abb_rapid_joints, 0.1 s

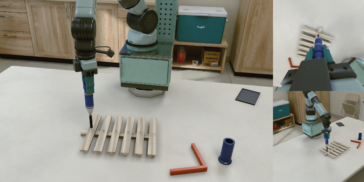R joints 42 36 33 109 -29 43 63, 439 -166 219, 0 0 -100, -82 -57 0, 32. Camera 1276 149 682, -87 -14 -47, -16 99 1
MoveAbsJ [42.4,36.3,33.4,109.0,-28.9,43.2,62.8], vmax, fine, tool0;
g_MoveTo 31.6;

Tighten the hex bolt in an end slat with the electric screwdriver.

g_MoveTo 0.0;
